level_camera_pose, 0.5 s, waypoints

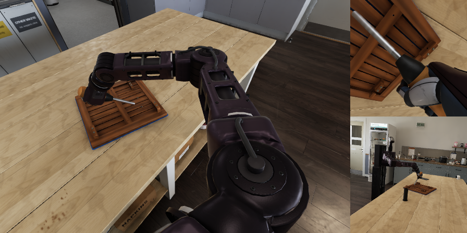R -298 413 458, -64 38 67, -17 78 -60, 0, tips 31 51 88, 17 29 67, 5 25 65, -7 21 62, -18 23 63. Base. Head -51 50. Camera 1304, 0 77 64, 100 0 0
R426603365436538567483578440000t500500500i500500500m500500500r500500500l500500500 B500500500 E500500

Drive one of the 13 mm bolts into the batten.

R426613366439540569489581443000t498510494i500507476m500514482r498513480l498512473
